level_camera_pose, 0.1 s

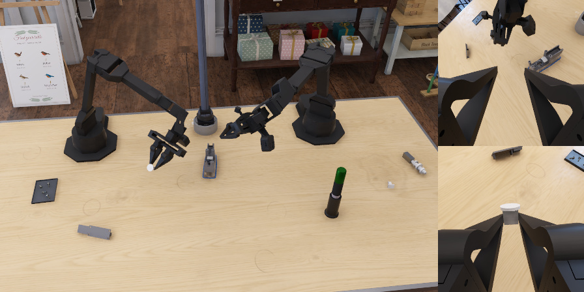R -231 1051 1140, -50 72 -49, -78 -13 61, 18. L 20 910 1130, -71 69 15, 51 36 78, 37. Camera 1152, 0 64 76, 100 0 0
R442763535450572451422487561018 L505727533429569515551536578037

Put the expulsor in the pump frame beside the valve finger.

R447758534450563440415478548013 L504721530419558509536536586037
